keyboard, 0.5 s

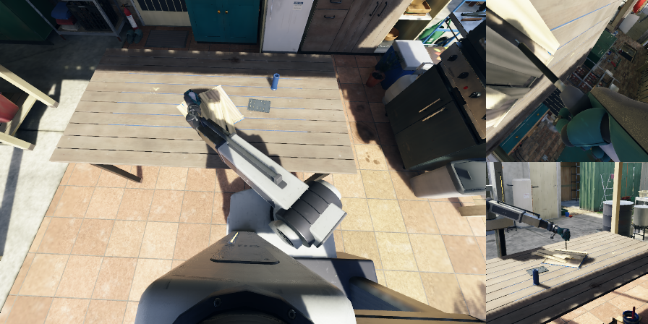R -247 715 689, 40 14 90, -91 18 38, 0, tips 35 65 101, 19 32 74, 5 28 74, -8 26 69, -20 27 70. Base. Camera 884, 0 93 36, 100 0 0

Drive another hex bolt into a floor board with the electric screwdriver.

> thumb 1 2 0
